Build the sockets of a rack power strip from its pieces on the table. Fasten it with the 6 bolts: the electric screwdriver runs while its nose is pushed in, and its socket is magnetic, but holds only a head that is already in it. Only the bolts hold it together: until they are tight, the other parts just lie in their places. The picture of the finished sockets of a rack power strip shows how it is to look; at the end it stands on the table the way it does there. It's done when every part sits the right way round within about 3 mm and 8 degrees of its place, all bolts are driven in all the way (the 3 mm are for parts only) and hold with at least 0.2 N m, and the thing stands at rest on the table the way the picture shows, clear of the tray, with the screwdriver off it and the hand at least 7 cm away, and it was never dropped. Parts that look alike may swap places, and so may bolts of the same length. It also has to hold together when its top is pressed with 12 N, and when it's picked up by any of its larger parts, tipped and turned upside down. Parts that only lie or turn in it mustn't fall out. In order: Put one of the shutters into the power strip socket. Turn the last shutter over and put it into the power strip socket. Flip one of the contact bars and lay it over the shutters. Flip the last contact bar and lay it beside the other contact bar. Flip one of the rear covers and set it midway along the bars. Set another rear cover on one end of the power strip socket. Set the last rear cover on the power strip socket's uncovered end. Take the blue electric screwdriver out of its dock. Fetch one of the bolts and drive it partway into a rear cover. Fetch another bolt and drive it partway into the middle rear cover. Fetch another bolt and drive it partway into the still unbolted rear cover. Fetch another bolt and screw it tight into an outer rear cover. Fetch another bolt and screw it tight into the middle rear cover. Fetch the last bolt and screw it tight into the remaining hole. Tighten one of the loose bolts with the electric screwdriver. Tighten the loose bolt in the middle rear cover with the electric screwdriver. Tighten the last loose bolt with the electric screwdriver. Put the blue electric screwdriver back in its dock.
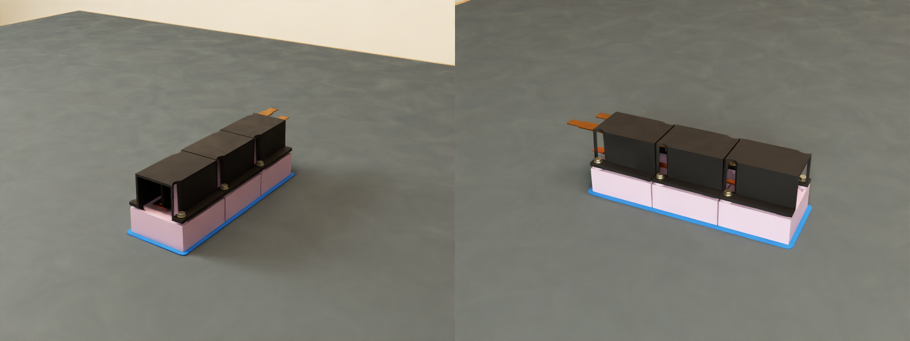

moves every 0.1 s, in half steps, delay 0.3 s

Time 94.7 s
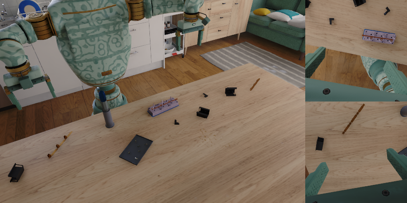C539 R384612395501600500583499555110e319573422 L539603482500600500410500455110e549568549

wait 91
L500502502500502500460
L506514504500508500460
L514528504500516500471
L520544504498526500500
L524552505498532502500
L526556507498534502500
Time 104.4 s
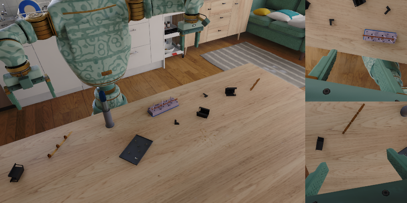C539 R384612395501600500583499555110e319573421 L540605482500600500409500459060e549569549

L526558507498534500500
L526558507498536500500
L524558507498536500500
L526560505498536500500
L526558505498534500500
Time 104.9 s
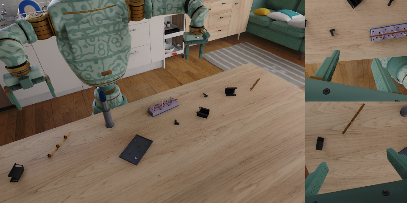C539 R384612395501600500583499555110e319573421 L547620483499600499401499488060e549573554

L526558507498534500500
L526558507498536500500
L526556507498536500500
L526556505500534500500
L526556505500534500500
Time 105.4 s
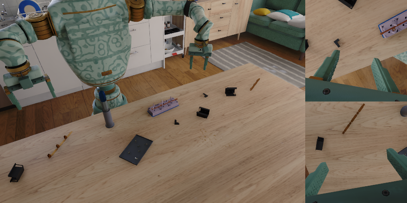C539 R384612395501600500583499555110e319573422 L554637484497600499402498521060e548576556

L524556505498534500500
L526558505498536500500
L528558505498536500500
L526558505498534502500
L524560507498534500500
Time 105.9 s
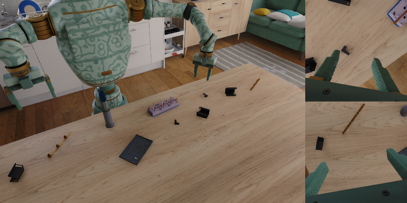C539 R384612395501600500583499555110e319573421 L562652485496600499415497552060e548581555

L520562506498532500500
L518564506498526500500e496522480
Re502504500 L510552502498516500500
L504536500
L500518500
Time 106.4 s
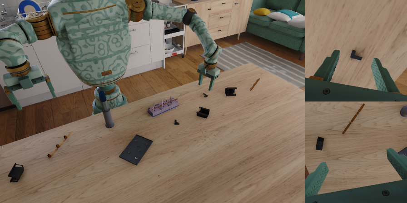C539 R384612395501600500583499555110e319573421 L568669486494600499435497576060e547587551

hold
hold
hold
hold
L500500500
hold
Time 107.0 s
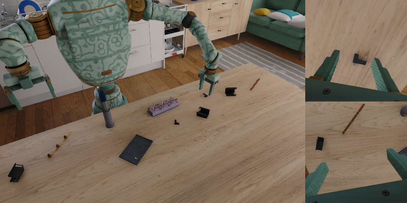C539 R384612395501600500583499555110e320573422 L570676486494600499438498579060e547591548

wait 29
L498500502500500500484
L500506506
L504518514
L509530524
L509538532
L509540530
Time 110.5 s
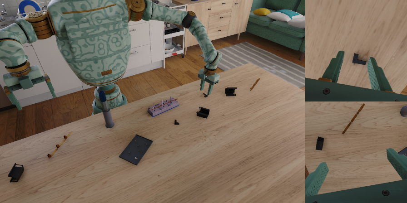C539 R384612395501600500583499555110e320573422 L570677487494600499438498579044e547591548

L508538522
L504528510
L502516504
hold
hold
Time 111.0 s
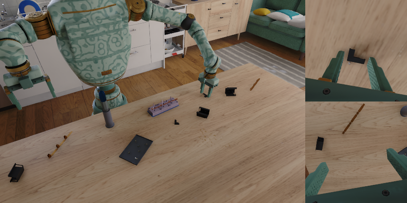C539 R384612395501600500583499555110e320573422 L572687493494600499438497579044e546594549

hold
L498500500500502500495
hold
L500500500500500500500
hold
hold
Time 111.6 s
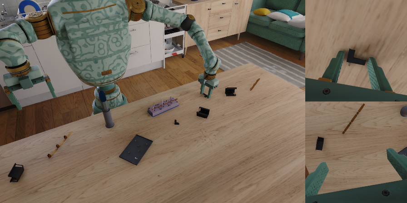C539 R384612395501600500583499555110e320573422 L572689493494600499439498579040e545595549

L500500500500500500497
hold
L500500500500500500497
hold
hold
L500500500500500500490
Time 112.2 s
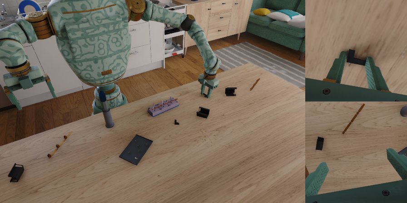C539 R384612395501600500583499555110e320573422 L572689493494600499439498579036e545595549

L500500500500500500490
L498500500500500500490
L498500502500500500490
L500500502500500500490
hold
hold
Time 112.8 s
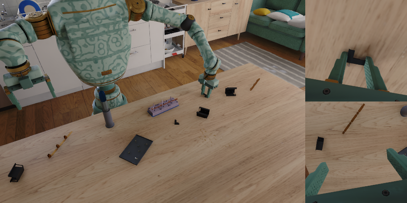C539 R384612395501600500583499555110e320573422 L572689493494600499439498579032e545595549

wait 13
L500496500
L500484500
L498466498
L492446498
L480434494
L456446485500504500500
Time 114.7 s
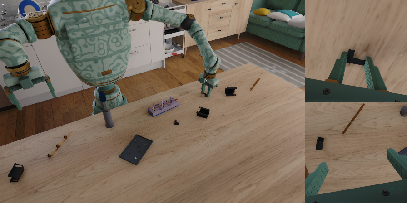C539 R385612395501600500583499555110e320573422 L572687493495600499439498579032e545594549

L431462478500506498500
L417474474500506498500
L415478474500506500500
L415480472500506500500
L415480470500504498500
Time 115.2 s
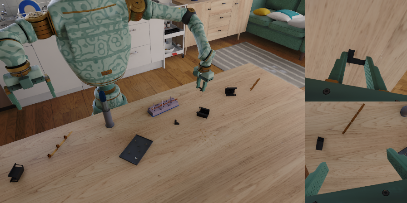C539 R384612395501600500583499555110e320573422 L561673490496600499441499581032e547587554

L415478470500504498500e503504476
L415478472500506498500
L415478470500506498500
L415484472500506498500
L438508479
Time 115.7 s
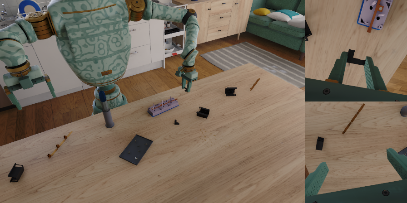C539 R384612395501600500583499555110e320573421 L538668482498600498445500583032e547588551

L462534487500502500500
L482540494
L492530500500502500500
L498514504
hold
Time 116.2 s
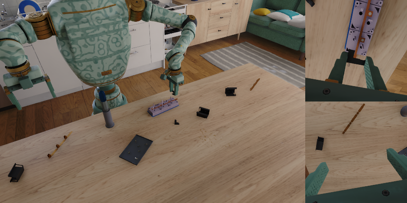C539 R384612395501600500583499555110e320573421 L522670476500600499448501585032e546594542

hold
L500500500
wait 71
L500502500
L500510500500498502500
L498518502502498504500
L498526502
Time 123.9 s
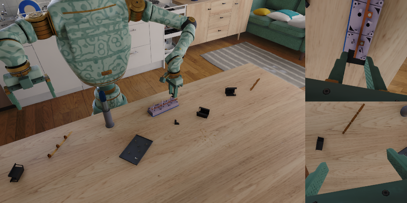C539 R384612395501600500583499555110e320573421 L521673476500600499448501586032e546596541

L496530500
L496524498
L498518498
L498514500
L500510500
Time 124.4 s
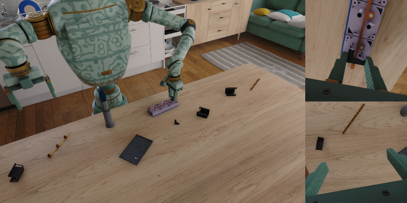C539 R384612395501600500583499555110e320573421 L521679476498600500448499585032e545598540

L500506500
L500506500
hold
hold
hold
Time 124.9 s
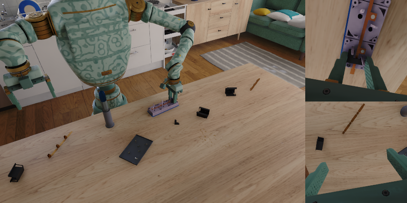C539 R384612395501600500583499555110e320573421 L521682476498600500448499585032e544600539

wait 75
L500498502500500500514
L500498502500500500507
hold
hold
hold
hold
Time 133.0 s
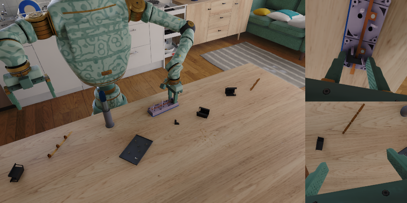C539 R384612395501600500583499555110e320573421 L521682476498600500447499585039e544601539

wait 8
L500494500
L500486500
L500470502
L498450502
L500448500
L502458500
L500476500
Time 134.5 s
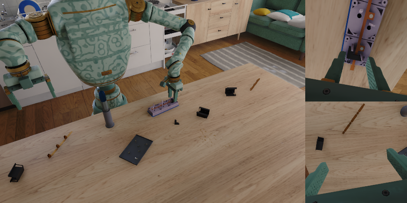C539 R384612395501600500583499555110e320573421 L521678476498600500448499585039e544599540

L500490500
hold
hold
hold
hold
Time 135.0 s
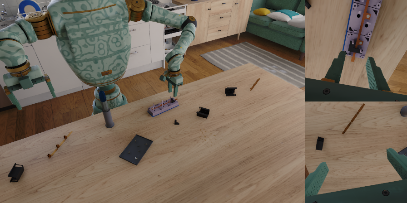C539 R384612395501600500583499555110e320573421 L521670476498600500448499585039e546595541

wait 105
L500498500500500500513
L500498494500494500500
L500498482500486500500
L499498468500476500500
L499498454500468500500
L499498448500464498500
L501498448500464498500
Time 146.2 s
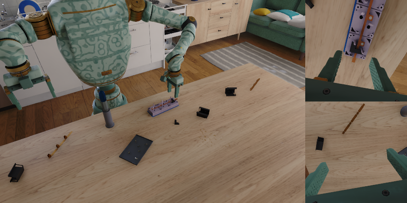C539 R384612395501600500583499555110e320573421 L521670474498600500443499582052e546595540

L501498448500464498500
L503498448500464498500
L503500448498462500500
L503500448498462500500
L503500448500464498500
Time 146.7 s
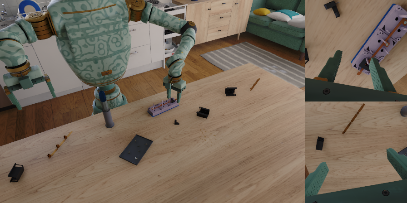C539 R384612395501600500583499555110e320573421 L521670461499600500420499560052e543599528

L503500448500464498500
L501506450500464498500
L501514454498466498500
L501522466498476500500
L502528484498490500500
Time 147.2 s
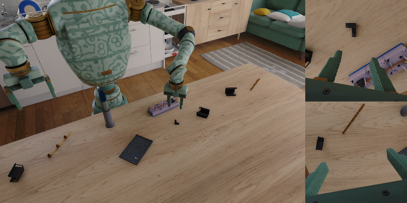C539 R384612395501600500583499555110e320573421 L522670448500600500404500529052e539601515

L502524498
hold
L500500502500500500500
hold
hold
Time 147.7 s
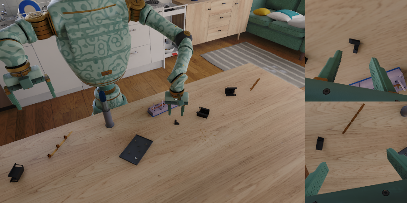C539 R384612395501600500583499555110e320573421 L522675440500600500401500511052e535604509

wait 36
L500500500500500500466
L500510500
L498522500
L498536502
L500544502
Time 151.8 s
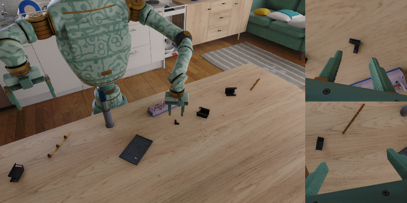C539 R384612395501600500583499555110e320573421 L522676441500600500401500511037e535604509

L500542502
L500532500
L498518500
L498510502
hold
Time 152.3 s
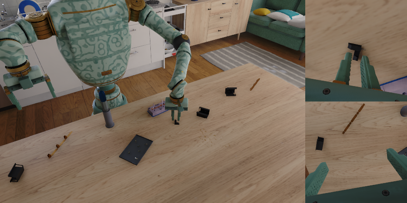C539 R384612395501600500583499555110e320573421 L522686441500600500401500511018e532608508

hold
L500498500500500500495
hold
hold
hold
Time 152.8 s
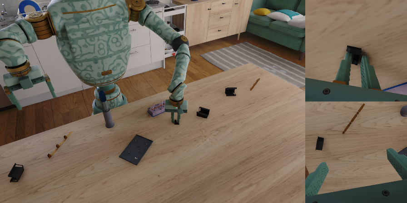C539 R384612395501600500583499555110e320573421 L522689441500600500401500511018e531610508

L500500500500500500497
hold
hold
L500498502500500500495
L500498502500500500495
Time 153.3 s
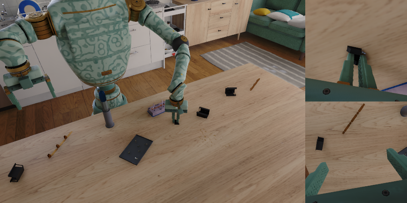C539 R384612395501600500583499555110e320573421 L522689441500600500401500511010e531610507

L500500500500500500495
L500500500
hold
hold
hold
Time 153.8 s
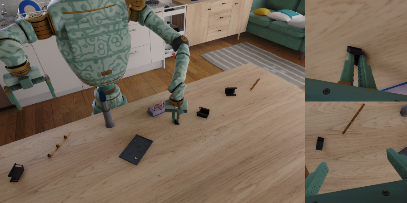C539 R384612395501600500583499555110e320573421 L522688441500600500401500511009e531610507

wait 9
R504500502500500498460 L500494500
R512500504498496492460 L500478502
R524500509496490484460 L496460502
R534502515495484476482 L490440500500498506500
R542502515495482470500 L478432496498494514500
R546502515495482468500 L466436495499492524500
R546502517495482468500 L456446495499490530500
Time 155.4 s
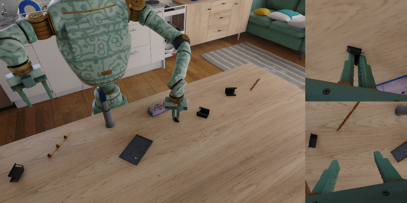C539 R388612396509600498580494559056e319575422 L521683441500600500401500511009e532608508

R546500517493482468500 L454450493499488534500
R546500517493482468500 L452454493499488534500
R546500517493480466500 L452454493497488534500
R546500515495480466500 L452456493497488534500
R546498517495482468500 L454454493497488534500
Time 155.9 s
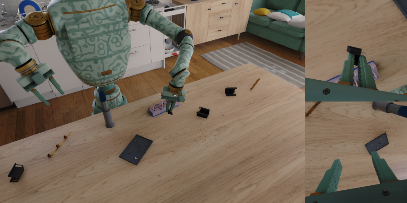C539 R401613400537593498564476573056e316580425 L511667439476597497403476502009e536603510

R546500519493482468500 L454452493497488534500
R546500519493482468500 L454452493499488534500
R544500519495482468500 L454452491499488534500
R544500519495480468500 L454454491497488534500
R542498519495482468500 L454452491497488534500
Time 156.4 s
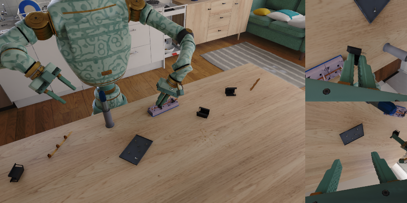C539 R413614405563578502541465584056e313585428 L498655437448585490415447493009e538602513

R540496519493482468500 L454450493497488534500
R540496521493482468500 L454450493497488534500
R540498521493482468500 L456452493497488534500
R542496519495482468500e524554509 L458452493497488534500
R540496519495482468500 L456452493497488534500
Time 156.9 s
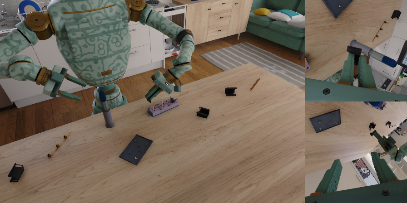C539 R425614409581557511515461591056e314593430 L485642435426565481437424486009e537604515

R538496521493482468500 L458454493497488534500
R538498521493482468500 L460454491497488534500
R540498521493482468500 L460450491497488534500
R540498521493482470500 L460448493497488534500
R538496521495482470500 L460450493497488534500
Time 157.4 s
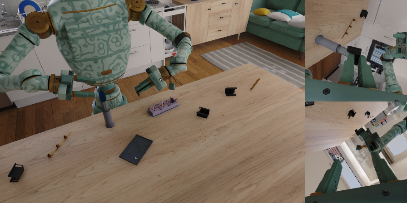C539 R436613415592532524488466593056e321607432 L473630433413539470465408482009e536609518

R538496521495482468500 L458450491497486534500
R536498519495482470500 L462454491497488532500e482526504
R528500515496486478500 L472464495499492524500
R518500510496492486500 L482478496498494516500
hold
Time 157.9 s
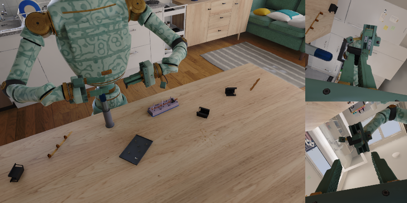C539 R447612420592507539463477590056e335622436 L462616430409510459497402483009e531617521

hold
hold
hold
hold
hold
hold
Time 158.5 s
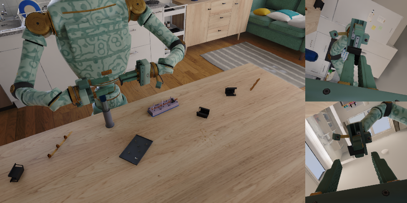C539 R451612421590499544457483588056e342627437 L458612429410500456508402484009e529620521

hold
B500501500
B501508500
L500498502 B503519500
B504532500
B505543501
B506550501
B507554500
B507557500
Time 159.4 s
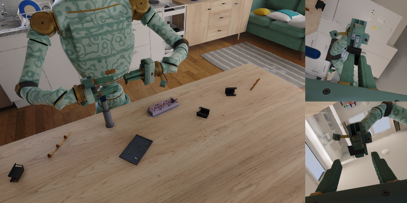C539 R458612424590499544457483588056e349627440 L465612431410501456507402484009e536620524

B507555501
B506549501
B505541500
B504530500
B502517500
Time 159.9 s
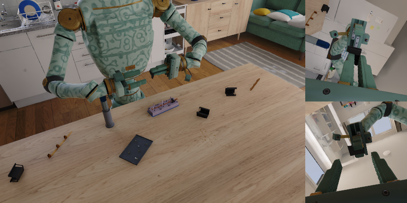C539 R486612434590500544456483588056e377627449 L494612442410500456508402484009e564620534

hold
hold
hold
hold
hold
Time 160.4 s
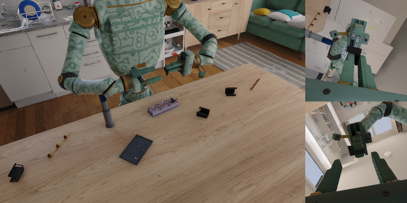C539 R499612438590500544456483588056e390627454 L507612446410500456508402484009e577620538

hold
hold
hold
hold
hold
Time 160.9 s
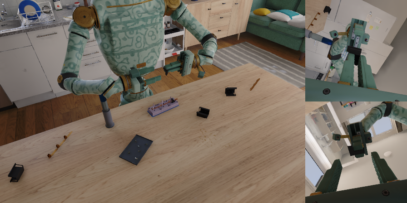C539 R499612438590500544456483588056e390627454 L506612446410500456508402484009e577620538

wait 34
R500500502500500500488
R508498506
R520498512498498500500
R530498515498498502500
R534498519498498502500
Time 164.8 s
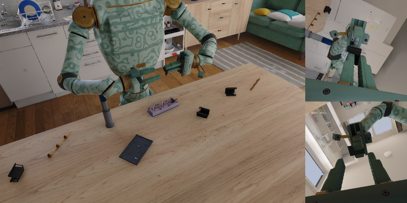C539 R499613438590500544457483588044e390627454 L506612446410500456508402484009e577620538

R530498517
R522500513
R516500510
R512498508
hold
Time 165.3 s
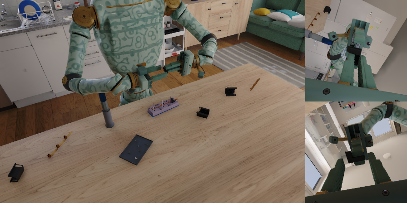C539 R507612442589501546455484588044e396628453 L506612446410500456508402484009e577620538

R502500502
R500500500500500500460
R500498500500500500460
R500498500500500500460
R500498500500500500490
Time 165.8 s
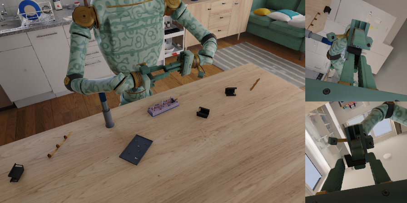C539 R509612444589501546455484588044e398628453 L506612446410500456508402484009e577620538

R500500502500500500490
R500500502500500500490
hold
R500498500
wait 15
L498500502500500500514
L498500502500500500513
hold
L500498500
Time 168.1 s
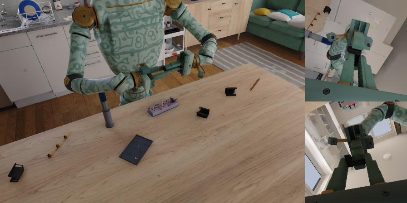C539 R509612444589501546455484588032e398628452 L506612446410500455508402484009e577620538

R496500500 L502498500
R478500493 L508498504
R460502489498500504500 L516498510
R460518513490498514500 L522498513
R469536547485496524500 L528498517
R479544562481494528500 L532500519
